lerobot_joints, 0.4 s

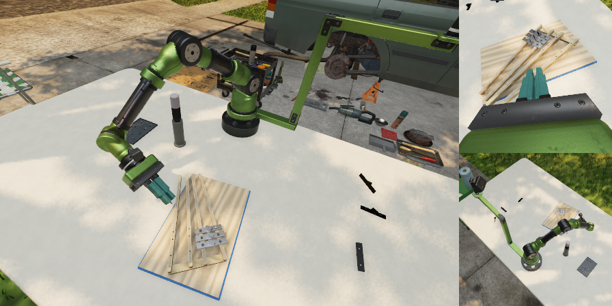R joints 20 55 0 79 28 93 16, 495 6 60, 6 83 -55, 100 -6 2, 6. Camera 721 274 562, -66 -29 -69, -47 88 8
{"j1.pos": 19.8, "j2.pos": 54.6, "j3.pos": -0.3, "j4.pos": 78.8, "j5.pos": 27.7, "j6.pos": 93.3, "j7.pos": 16.0, "grip.pos": 6}

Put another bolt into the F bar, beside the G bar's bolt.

{"j1.pos": -4.6, "j2.pos": 40.9, "j3.pos": -11.0, "j4.pos": 85.2, "j5.pos": 22.1, "j6.pos": 73.0, "j7.pos": 41.6, "grip.pos": 0}
